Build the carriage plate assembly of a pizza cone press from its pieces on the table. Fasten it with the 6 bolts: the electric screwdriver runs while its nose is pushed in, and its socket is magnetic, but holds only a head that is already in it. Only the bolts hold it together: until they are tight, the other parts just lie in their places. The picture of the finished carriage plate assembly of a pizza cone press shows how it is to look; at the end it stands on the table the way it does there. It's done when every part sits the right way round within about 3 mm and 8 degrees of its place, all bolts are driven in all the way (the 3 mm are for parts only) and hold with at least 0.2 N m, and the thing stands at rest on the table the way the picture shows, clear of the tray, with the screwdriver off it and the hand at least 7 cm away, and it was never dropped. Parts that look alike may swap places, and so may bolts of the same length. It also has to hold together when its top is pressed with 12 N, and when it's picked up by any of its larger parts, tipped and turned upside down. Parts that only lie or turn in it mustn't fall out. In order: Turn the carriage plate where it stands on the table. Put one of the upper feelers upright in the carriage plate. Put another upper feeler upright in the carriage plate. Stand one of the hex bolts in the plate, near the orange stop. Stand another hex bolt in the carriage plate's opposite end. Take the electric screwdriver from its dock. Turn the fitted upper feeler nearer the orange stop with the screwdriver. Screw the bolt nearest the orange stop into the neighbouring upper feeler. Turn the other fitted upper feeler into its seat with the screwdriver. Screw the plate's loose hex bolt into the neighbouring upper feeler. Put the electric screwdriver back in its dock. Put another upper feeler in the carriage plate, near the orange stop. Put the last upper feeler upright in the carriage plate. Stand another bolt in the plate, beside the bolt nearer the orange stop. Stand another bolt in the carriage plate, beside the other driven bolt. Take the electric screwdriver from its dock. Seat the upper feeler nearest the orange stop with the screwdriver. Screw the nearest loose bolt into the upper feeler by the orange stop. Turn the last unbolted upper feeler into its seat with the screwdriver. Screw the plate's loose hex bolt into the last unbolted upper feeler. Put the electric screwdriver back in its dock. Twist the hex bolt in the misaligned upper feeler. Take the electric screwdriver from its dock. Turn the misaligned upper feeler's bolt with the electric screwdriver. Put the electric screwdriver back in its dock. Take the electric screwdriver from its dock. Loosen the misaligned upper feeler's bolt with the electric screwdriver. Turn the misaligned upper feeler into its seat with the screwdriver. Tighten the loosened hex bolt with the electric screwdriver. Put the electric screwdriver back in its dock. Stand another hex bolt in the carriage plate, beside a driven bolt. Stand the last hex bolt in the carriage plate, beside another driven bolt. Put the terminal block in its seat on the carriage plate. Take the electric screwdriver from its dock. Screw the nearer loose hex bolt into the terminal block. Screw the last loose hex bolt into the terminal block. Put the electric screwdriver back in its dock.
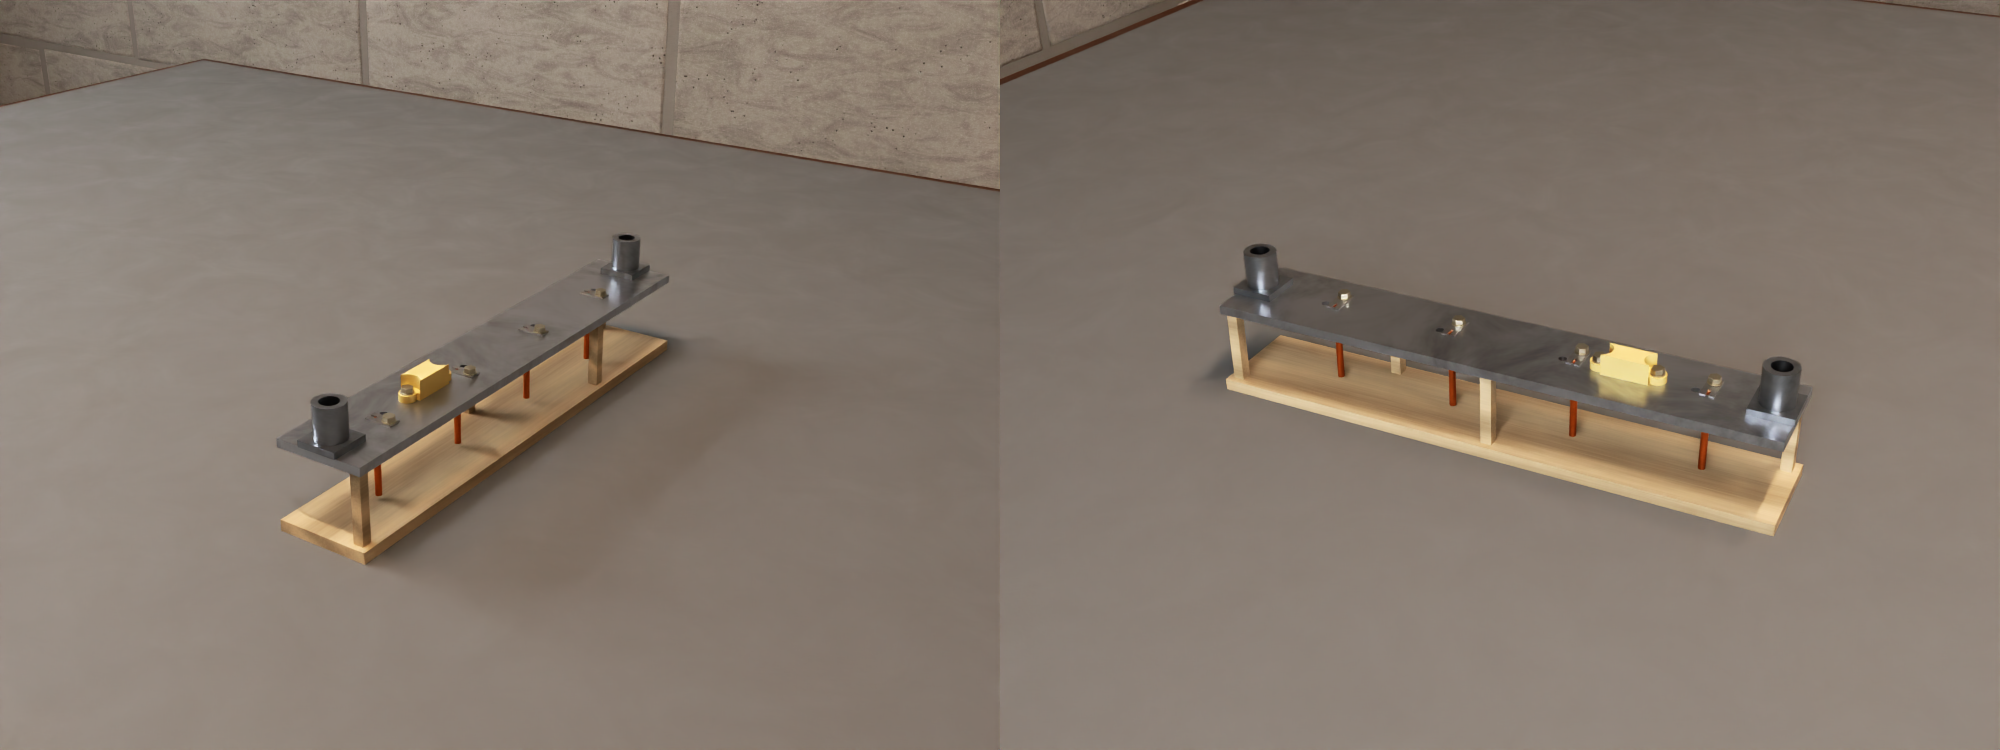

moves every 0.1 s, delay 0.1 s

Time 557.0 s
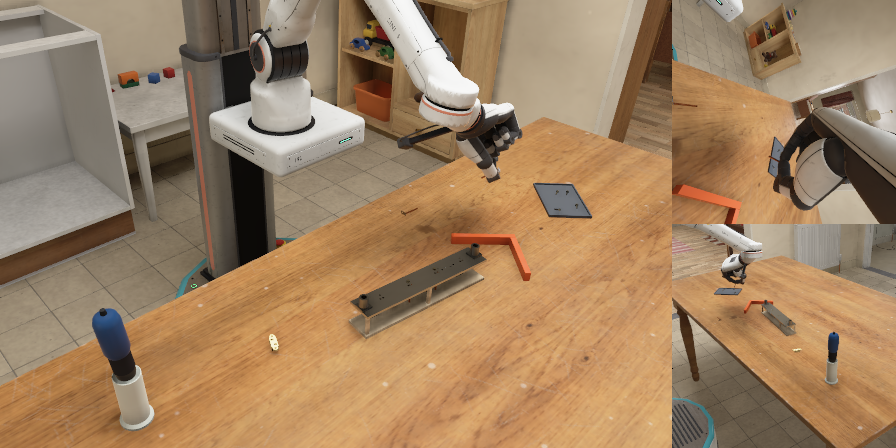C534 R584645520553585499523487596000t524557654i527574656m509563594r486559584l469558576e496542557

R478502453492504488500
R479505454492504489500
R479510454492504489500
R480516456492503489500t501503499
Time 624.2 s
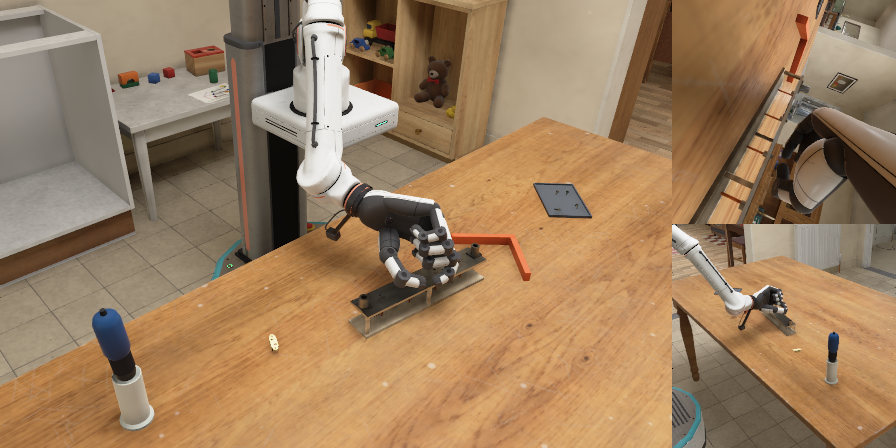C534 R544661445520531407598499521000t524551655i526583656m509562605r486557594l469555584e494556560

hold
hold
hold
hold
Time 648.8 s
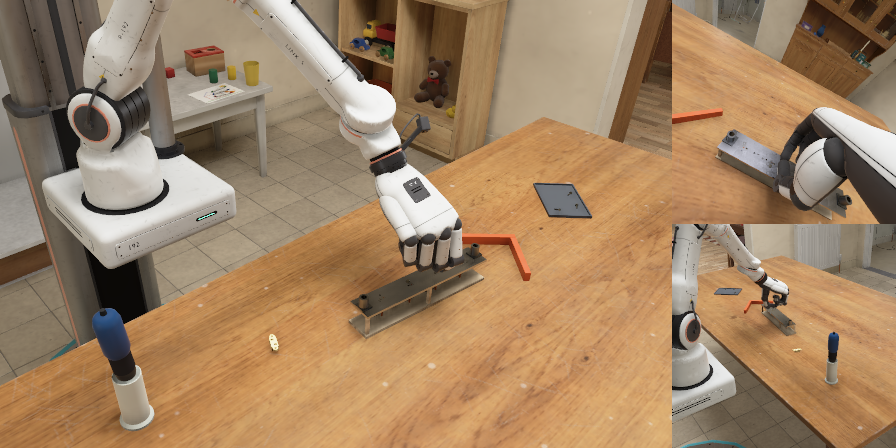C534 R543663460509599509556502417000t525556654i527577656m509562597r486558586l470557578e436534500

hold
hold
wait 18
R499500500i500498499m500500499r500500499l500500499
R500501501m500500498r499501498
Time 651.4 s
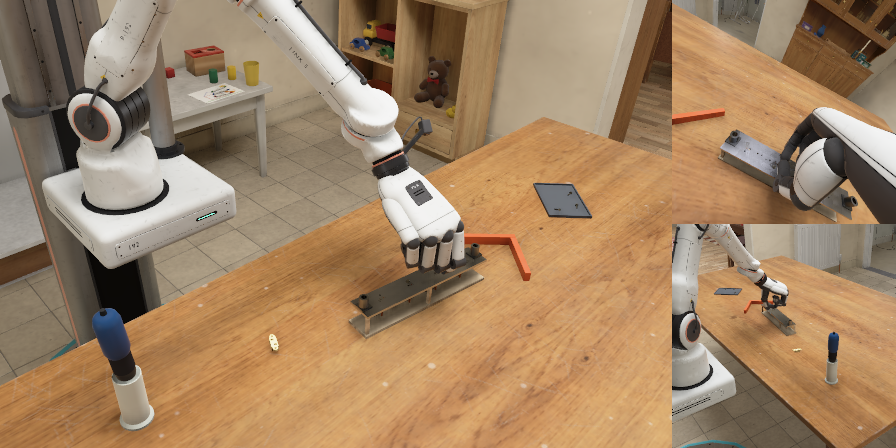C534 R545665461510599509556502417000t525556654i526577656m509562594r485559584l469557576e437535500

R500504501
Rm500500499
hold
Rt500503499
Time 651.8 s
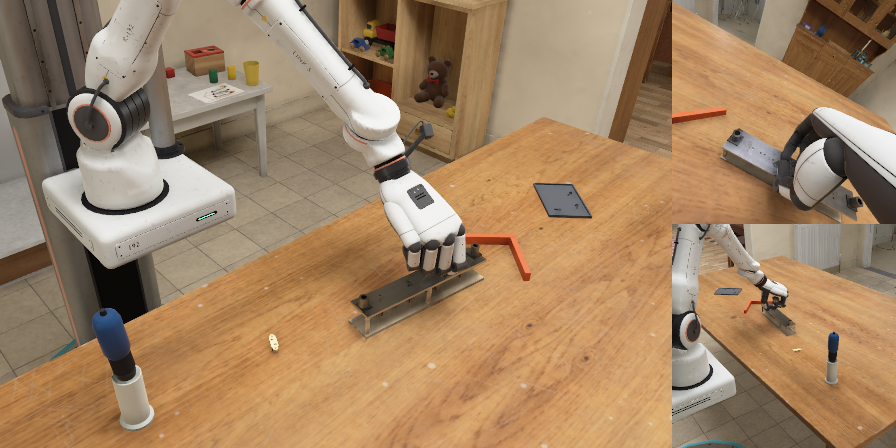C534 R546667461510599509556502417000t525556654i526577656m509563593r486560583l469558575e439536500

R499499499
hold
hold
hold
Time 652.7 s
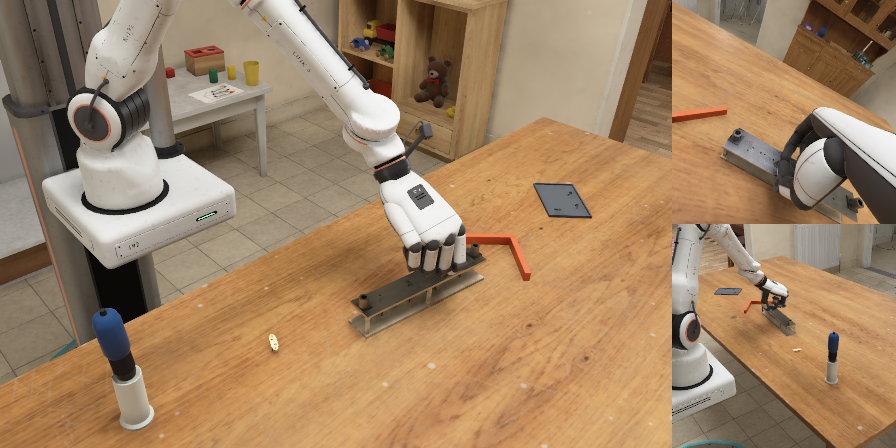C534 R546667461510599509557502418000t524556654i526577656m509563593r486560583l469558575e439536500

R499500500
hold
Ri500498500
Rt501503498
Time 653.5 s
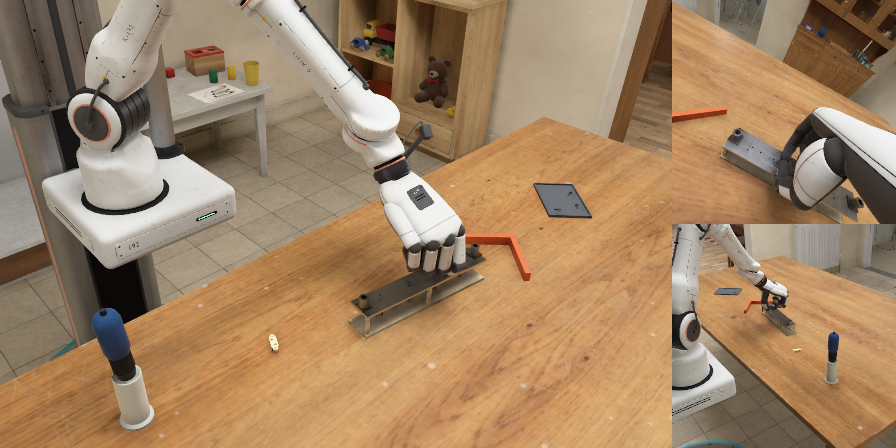C534 R546667461510599509557502418000t525556655i526576656m509563593r486560583l469558575e439536500

R498499501
hold
hold
R498500501
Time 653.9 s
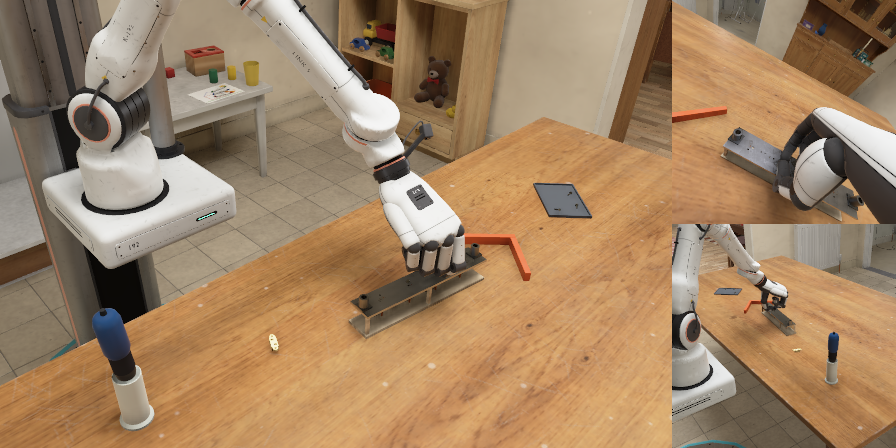C534 R545667462510599510556503417000t525556655i526576656m509563593r486560583l469558575e439536500

hold
hold
R500499499502500501500
R501499497506500504500
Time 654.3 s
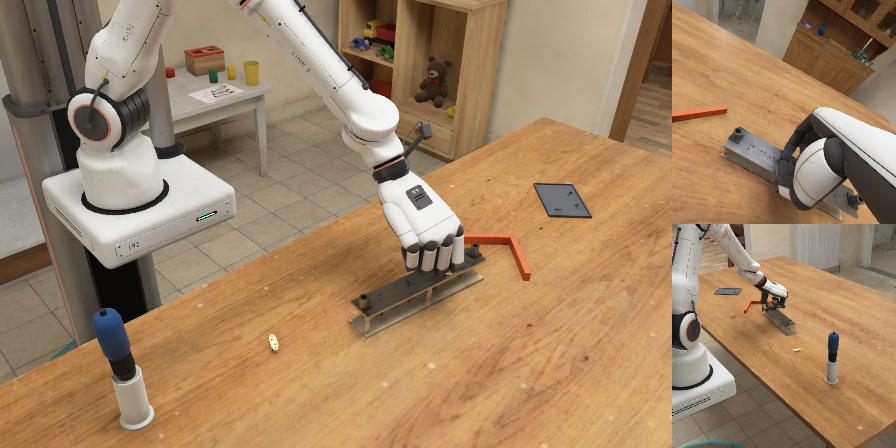C534 R545667462509599510556503417000t525556655i526576656m509563593r486560583l469558575e439536500

R502499496508500506500
R502500496508499506500t500504498
R502500496509500506500
R502500496509500506500
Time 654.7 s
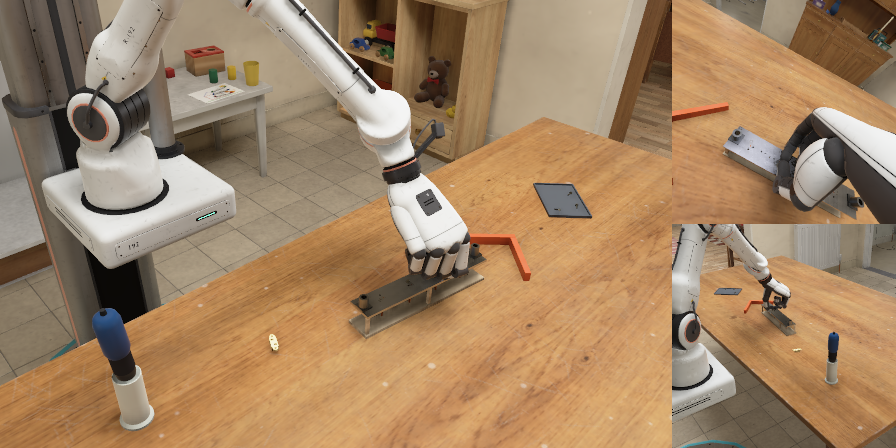C534 R546667461502598520556515418000t525555654i526576656m509563593r486560583l469558575e441538498

R502500495509500506500
R502500496509500506500
R501500497506499504500t501503499
R499499499i501498498
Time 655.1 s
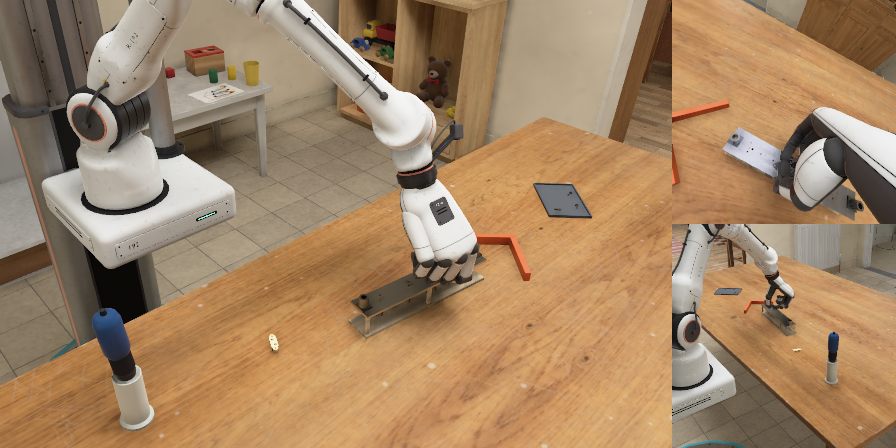C534 R546667460493594534553532422000t524556654i526576657m509563593r486560583l469558575e444541494

hold
R498499501
R498499502i500498499
R498499502
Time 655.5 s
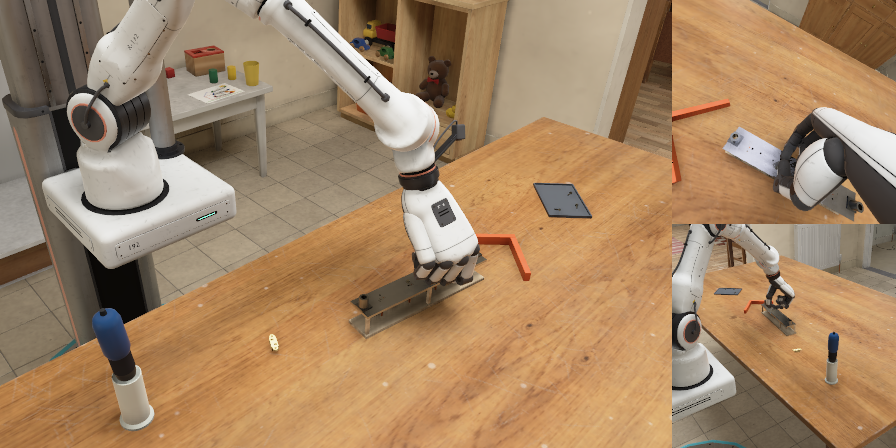C534 R546667461492593534554533422000t525557654i527576656m509563593r486560583l470558575e445542493

hold
R498500501
hold
Rt500503499
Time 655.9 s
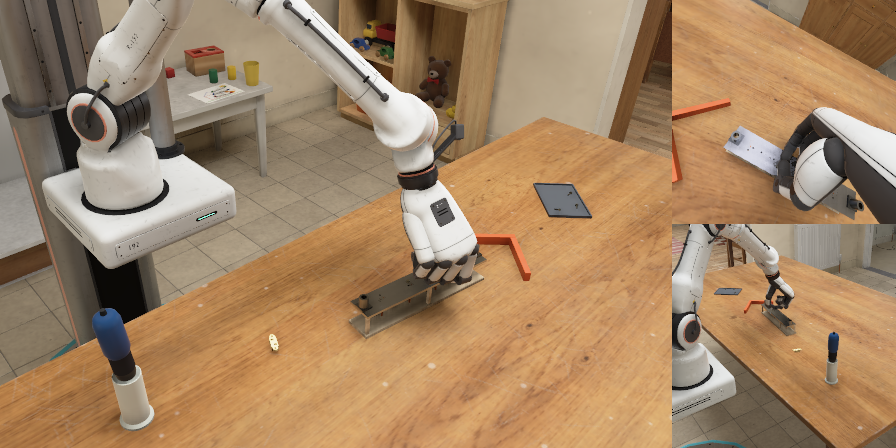C534 R546667461492594534554533422000t524556654i526576656m509563593r486560583l470558575e445541493

hold
hold
hold
hold
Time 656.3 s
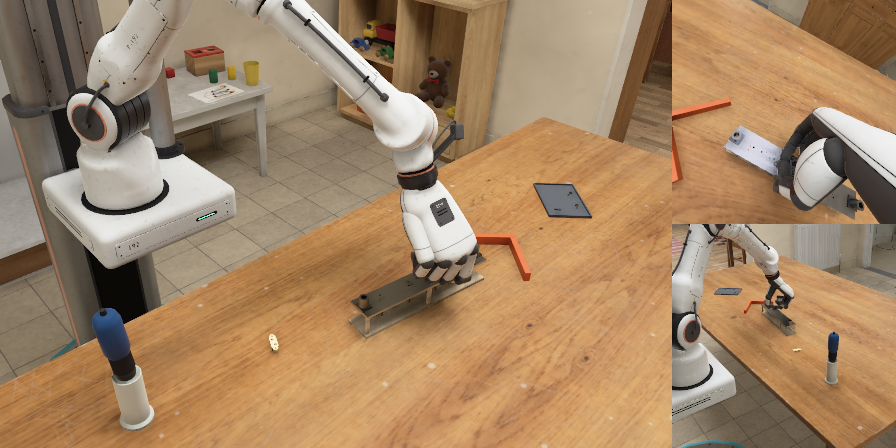C534 R546667461492594534554533422000t524556654i526576656m509563593r486560583l470558575e445541493

hold
hold
hold
hold
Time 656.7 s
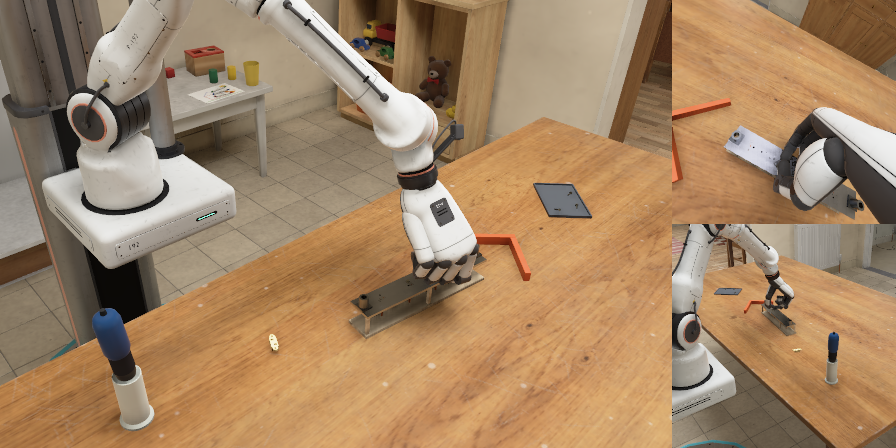C534 R546667461492594534554533422000t524557654i527576656m509563593r486560583l470558575e445541493

hold
hold
Ri500499500
hold
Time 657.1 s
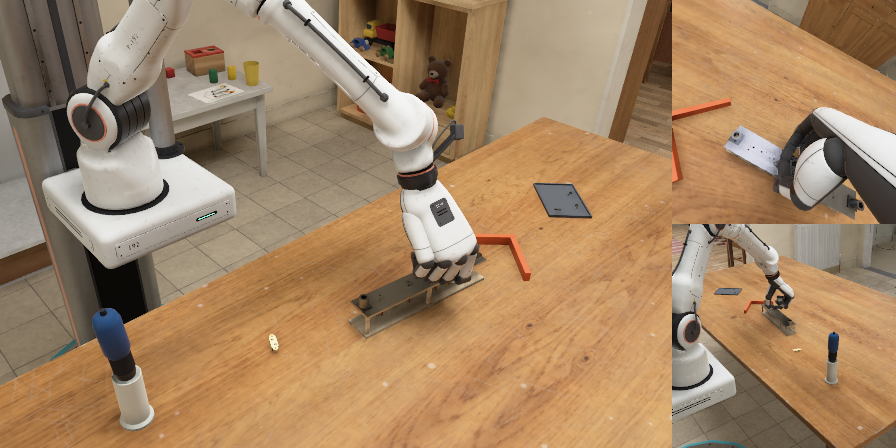C534 R546667461492594534554533422000t524557654i527576656m509563593r486560583l470558575e445541493

hold
R499499500
R499498500
R499497501
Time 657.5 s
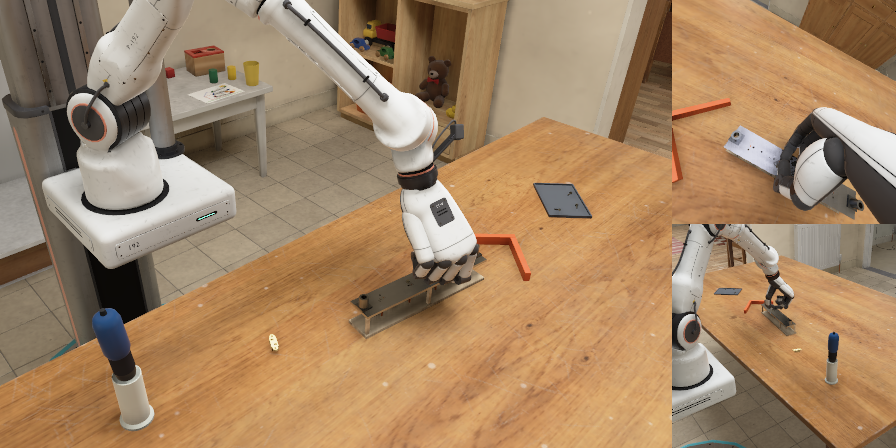C534 R546667461492594534554533422000t524557654i526576656m509563593r486560583l470558575e445541493

R499496501i500498500
hold
hold
Rt500503499
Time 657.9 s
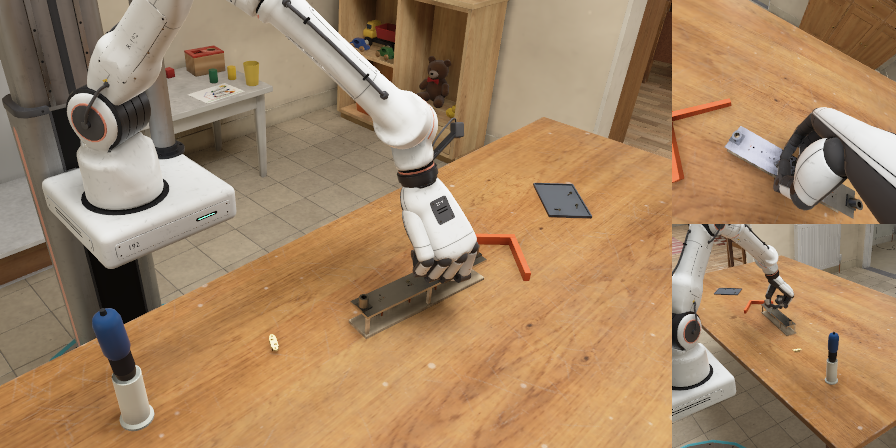C534 R546666461492594534554533422000t524558654i526575657m509563593r486560583l470558575e444541493

R498498500i500498499
hold
Ri501498499
R499499500499501499500
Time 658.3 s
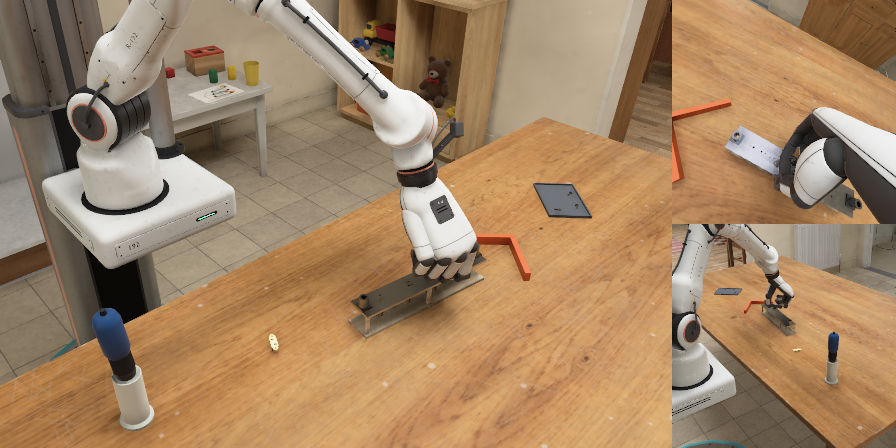C534 R546666461492594534554533422000t524560653i527574656m509563593r486560583l470558575e444541493

R499498500496501497500
R498498501493500495500i500498499
R498498503490500493500
R498498503489500492500
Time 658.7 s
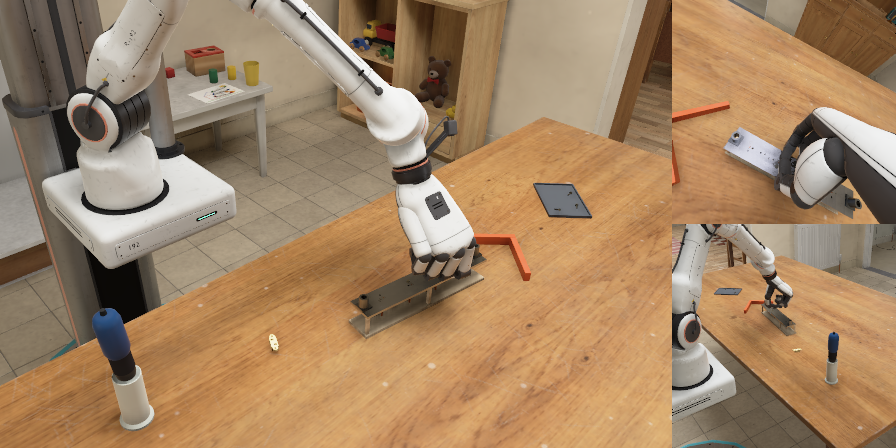C534 R546666461497596527555525420000t524560653i527574656m509563593r486560583l470558575e442539495

R497498503489500492500
R497499503491500493500
R498501503493500495500
R499501502495500497500
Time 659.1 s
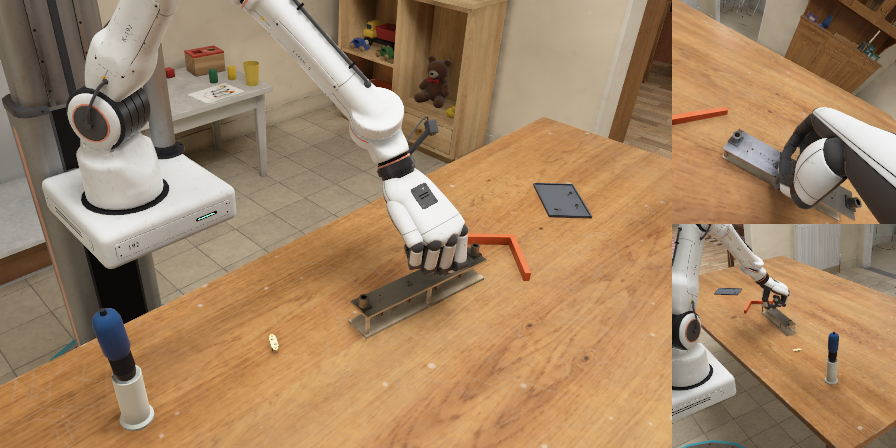C534 R546665461507599514556508418000t524560653i527574656m509563593r486560583l470558575e439536499

hold
hold
hold
hold
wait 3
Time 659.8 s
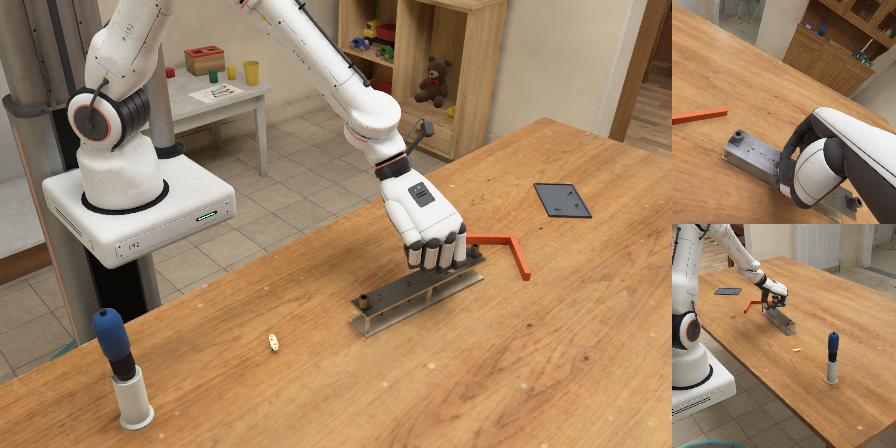C534 R546666462509599510557503418000t524560653i527574656m509563593r486560583l470558575e439536500

R499499499500500499500
R499500499
hold
R499500500
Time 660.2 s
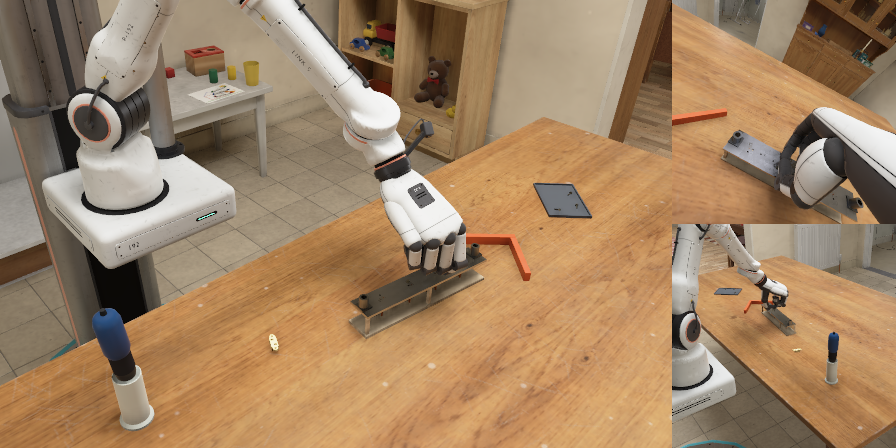C534 R546666461510599510557502418000t524560653i527574656m509563593r486560583l470558575e439536500

R499500500
hold
hold
hold
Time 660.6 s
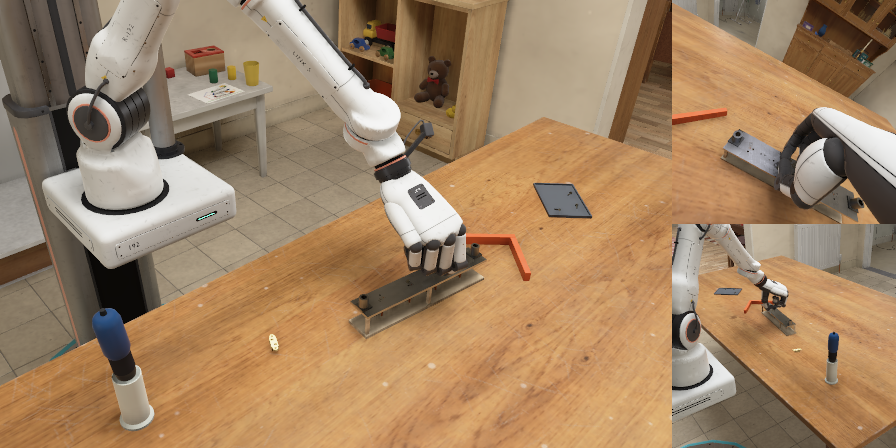C534 R546666461510599510557502418000t524560653i527574656m509563593r486560583l470558575e439536500

hold
R498499501499500500500
R498500501
hold
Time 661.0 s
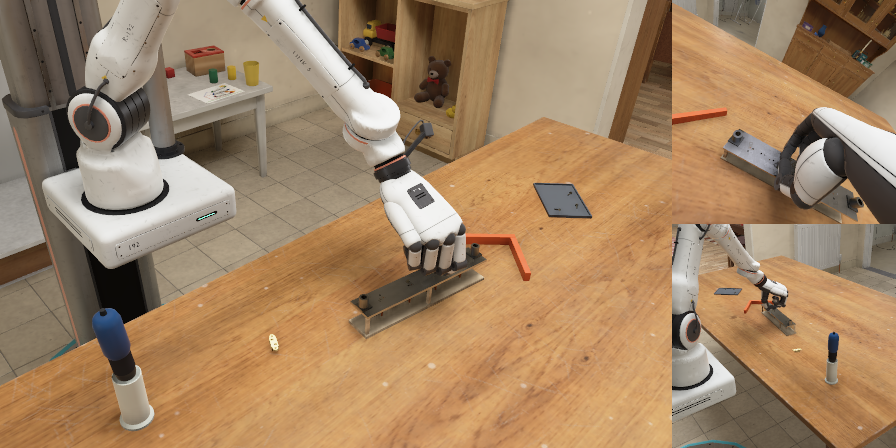C534 R546666461510599509557502418000t524559653i527574656m509563593r486560583l470558575e439536500

R499500500
hold
hold
hold
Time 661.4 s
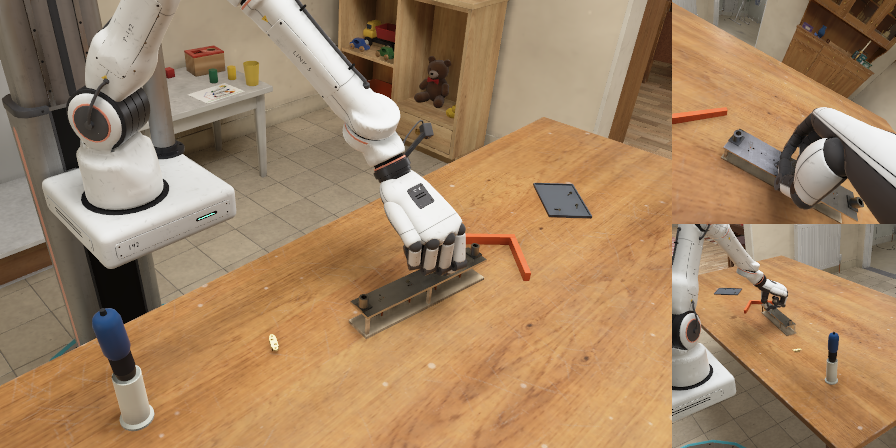C534 R546666462510599509557502418000t524560653i527574656m509563593r486560583l470558575e439536500

hold
hold
R499500500
hold
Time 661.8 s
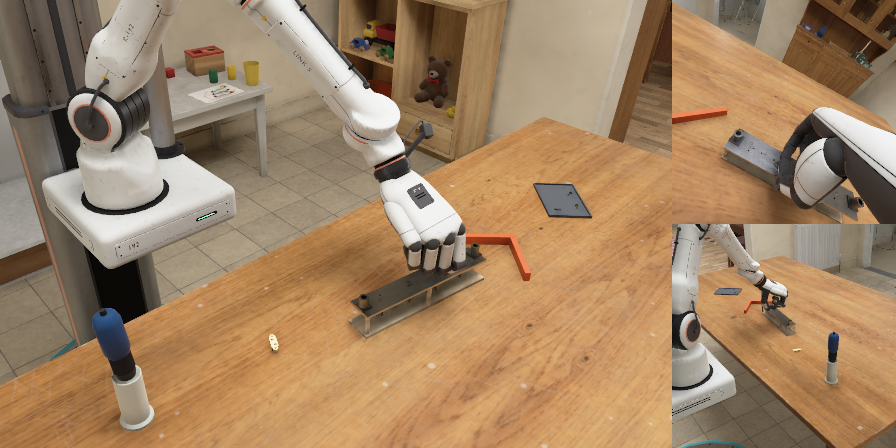C534 R546667462510599509557502418000t524559653i527574656m509563593r486560583l470558575e439536500

hold
R498499501
hold
hold
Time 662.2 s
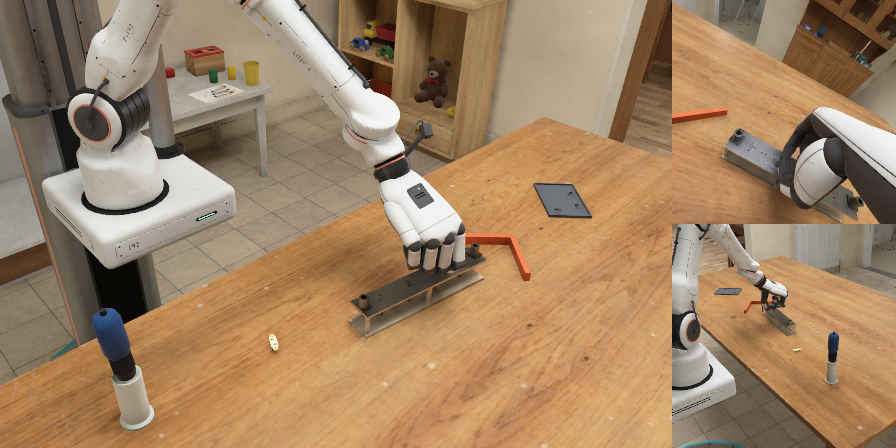C534 R546666462510599509557502418000t524559653i527574656m509563593r486560583l470558575e439536500

R498500501
hold
hold
hold
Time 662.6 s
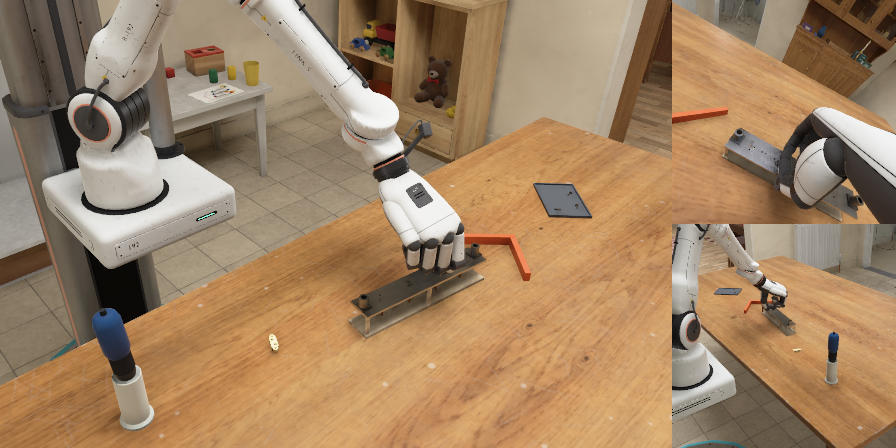C534 R546667462510599509557502418000t524560653i527574656m509563593r486560583l470558575e439536501

R499500500502500502500
R500499498505500504500
R501499496508500505500
R502500496509500506500
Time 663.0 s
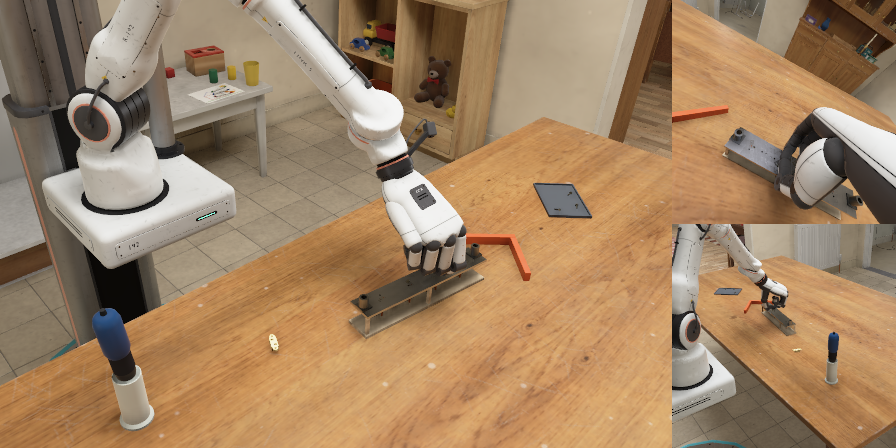C534 R546667462506599514556508418000t524559653i527574656m509563593r486560583l470558575e439536500

R502500496508500506500
R501499497508500506500
R501499496509500506500
R501499496509500506500
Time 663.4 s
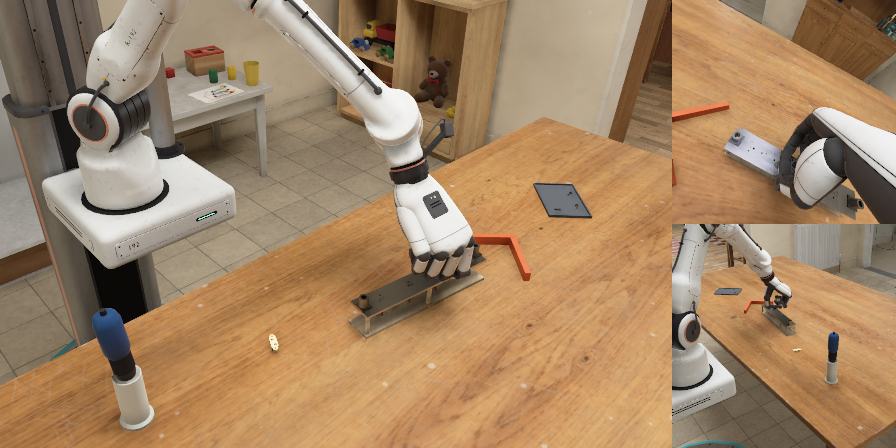C534 R546667461497596527554524420000t524559653i527574656m509563593r486560583l470558575e442539496

R501499497507499504500
hold
R499499500501500500500
hold
